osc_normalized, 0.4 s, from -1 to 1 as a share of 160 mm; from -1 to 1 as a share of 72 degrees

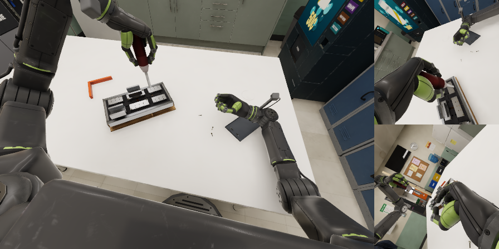R 488 -20 141, -55 81 21, 82 57 -2, 3, tips 18 34 106, 19 60 108, 7 44 74, -10 40 66, -21 39 60. L 476 237 304, 0 4 -100, -66 75 3, 27, tips 15 -22 124, 24 -63 125, 6 -64 125, -10 -43 57, -22 -42 51. Base. Head 12 56. Camera 93 16 559, 55 11 -83, 21 -98 0

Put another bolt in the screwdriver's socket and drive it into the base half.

[0.000, 0.000, 0.000, 0.000, 0.000, 0.000, 0.95, 0.000, 0.000, 0.000, 0.000, 0.000, 0.000, 0.000, 0.000, 0.000, 0.000, 0.000, 0.000, 0.000, 0.000, 0.000, 0.006, 0.114, 0.002, 0.003, 0.003, -0.024, 0.75, 0.000, 0.000, 0.000, 0.000, 0.000, 0.000, 0.000, 0.000, 0.000, 0.000, 0.000, 0.000, 0.000, 0.000, 0.000, 0.000, 0.000, 0.000, 0.000, 0.000]
